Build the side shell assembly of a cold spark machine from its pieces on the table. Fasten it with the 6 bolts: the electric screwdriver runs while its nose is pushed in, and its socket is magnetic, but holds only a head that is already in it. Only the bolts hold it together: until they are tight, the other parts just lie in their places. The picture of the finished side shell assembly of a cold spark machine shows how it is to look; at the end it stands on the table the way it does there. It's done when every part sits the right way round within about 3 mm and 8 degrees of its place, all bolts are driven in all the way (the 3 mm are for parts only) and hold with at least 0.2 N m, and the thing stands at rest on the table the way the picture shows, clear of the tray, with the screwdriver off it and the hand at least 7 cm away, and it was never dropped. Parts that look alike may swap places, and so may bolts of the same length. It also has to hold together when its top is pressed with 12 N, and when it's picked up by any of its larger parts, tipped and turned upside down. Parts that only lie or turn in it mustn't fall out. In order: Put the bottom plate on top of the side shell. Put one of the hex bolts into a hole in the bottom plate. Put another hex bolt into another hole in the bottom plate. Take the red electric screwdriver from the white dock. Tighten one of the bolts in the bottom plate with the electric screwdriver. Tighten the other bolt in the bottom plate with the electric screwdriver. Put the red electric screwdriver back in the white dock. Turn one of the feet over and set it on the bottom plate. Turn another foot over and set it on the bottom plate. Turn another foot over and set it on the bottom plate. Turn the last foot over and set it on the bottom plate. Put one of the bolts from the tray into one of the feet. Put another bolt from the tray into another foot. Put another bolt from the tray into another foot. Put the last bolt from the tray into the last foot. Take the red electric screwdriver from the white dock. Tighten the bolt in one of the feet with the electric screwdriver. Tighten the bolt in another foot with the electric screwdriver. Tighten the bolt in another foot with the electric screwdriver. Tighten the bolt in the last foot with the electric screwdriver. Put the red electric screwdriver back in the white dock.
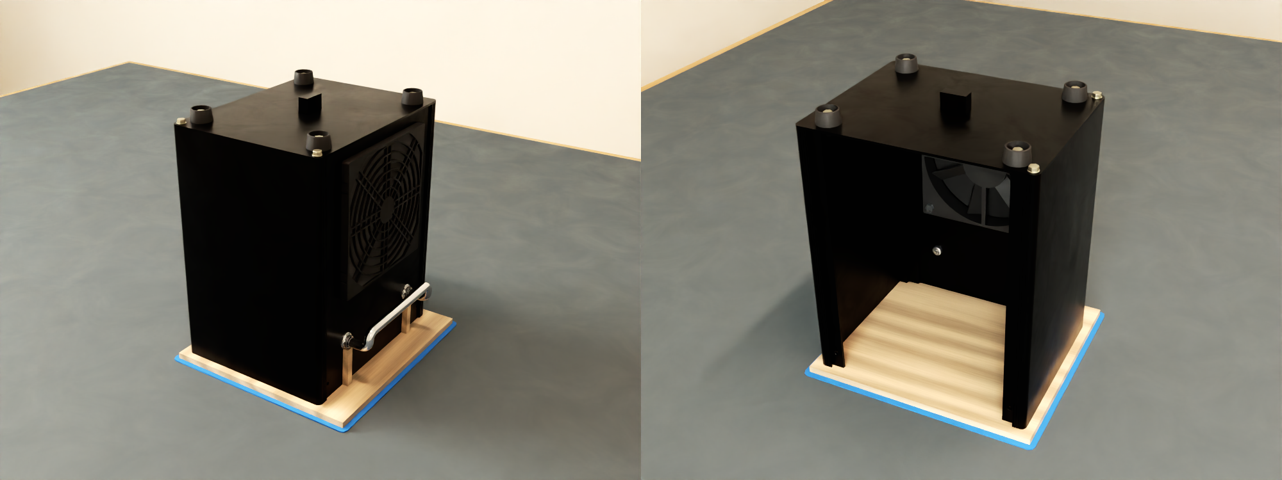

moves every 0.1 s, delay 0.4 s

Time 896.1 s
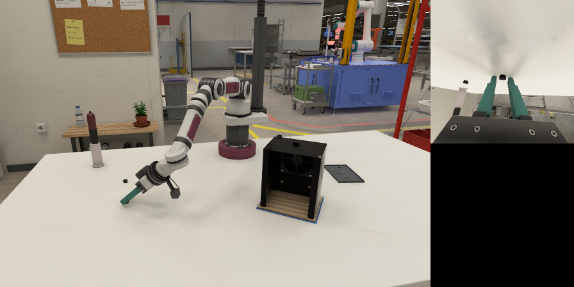C520 R426622457429567522469498405025

hold
hold
hold
R499500500500500500475
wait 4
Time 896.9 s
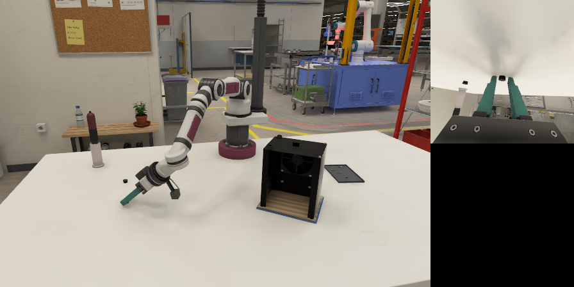C520 R426622457429567522469498405025

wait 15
R501496500
R503491501499500499500
R511490503497500493500
R520492505496500486500
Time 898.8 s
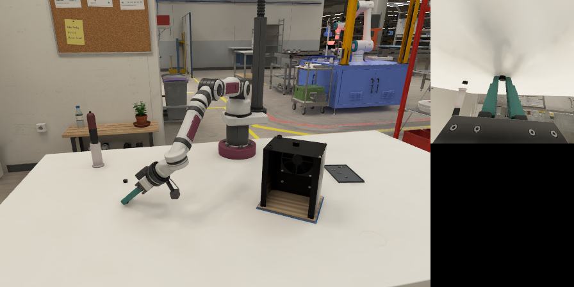C520 R426622457429567522469498405015

R526495507494500480500
R528497508493501476500
R528498508492501474500
R527499508492501473500
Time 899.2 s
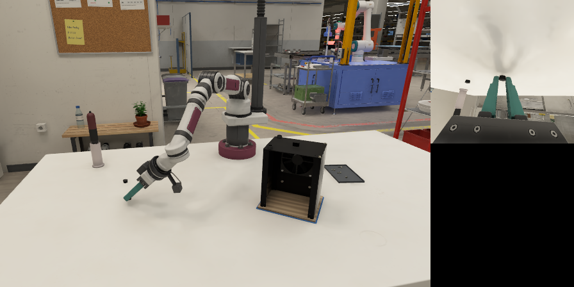C520 R431618458436575519469498405015

R527500508491500473500
R526500507491500473500
R525500506491500473500
R525501506491500473500
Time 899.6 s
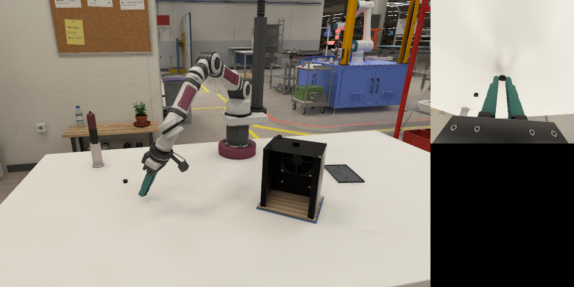C520 R443617461467594509468498405015

R526501507491500473500
R528501507491500473500
R528501507491500474500
R528502507492500475500
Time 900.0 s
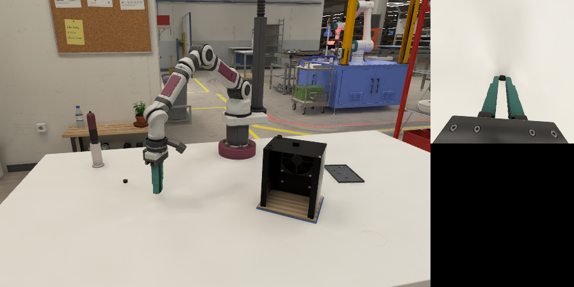C520 R453617464500600498467498405015

R526503507493500479500
R523504506494500484500
R514506503497500491500
R504506501
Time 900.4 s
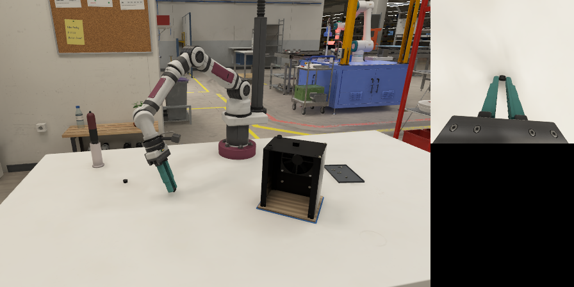C520 R467618467541590485467499406015

R500504501
hold
hold
hold
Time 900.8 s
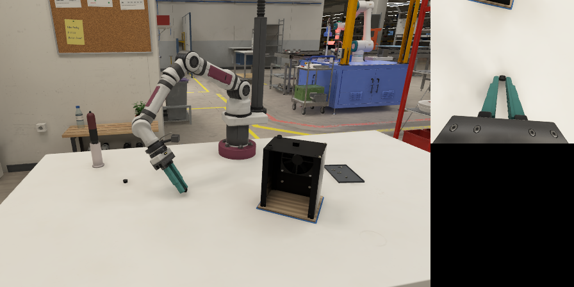C520 R473620469554582480466499406015

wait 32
R500501500
R500502499500498500500
R499502499500497499500
R499503500
R500503501500499500500
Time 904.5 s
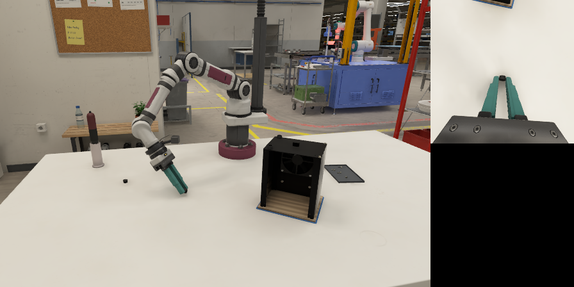C520 R473620469554582480466499406015

R500502500
R500501500
R500501500
hold
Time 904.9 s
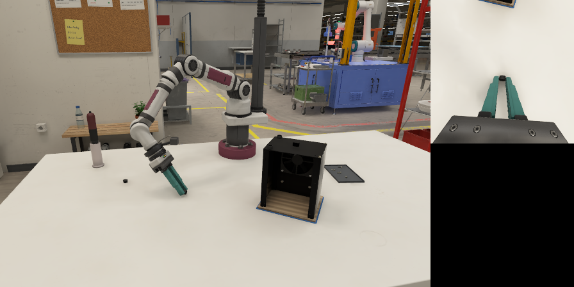C520 R473622469555582482469500405015

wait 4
R500501500500499500514
R500501500500499500510
hold
hold
hold
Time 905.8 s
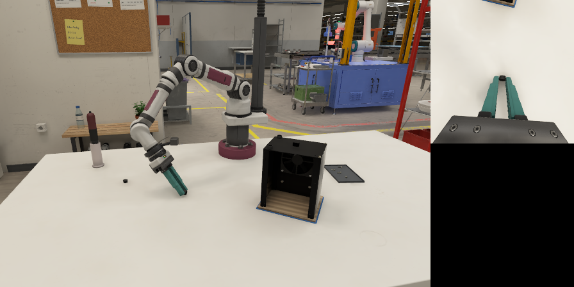C520 R473622469555582482470500405015

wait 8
R500500500501501502500
R500498500502501505500
R501497500503500509500
R501496500504500513500
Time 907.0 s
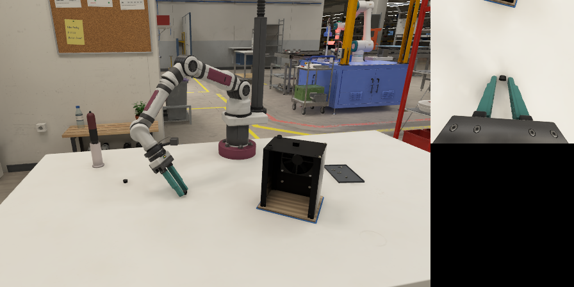C520 R473622469555582483470500404025

R501496500506500518500
R502497500508501522500
R502498499508501525500
R501498499508500526500
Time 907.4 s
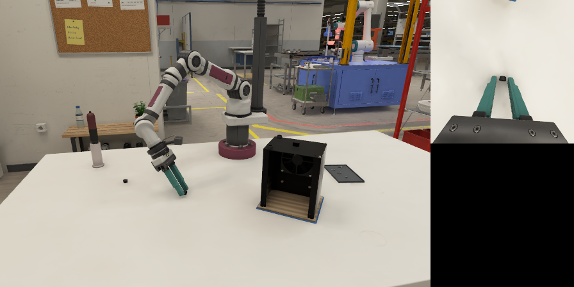C520 R473621469544589486469500405025

R502499500509501525500
R502500500509501525500
R502501499508501525500
R502501500507501524500
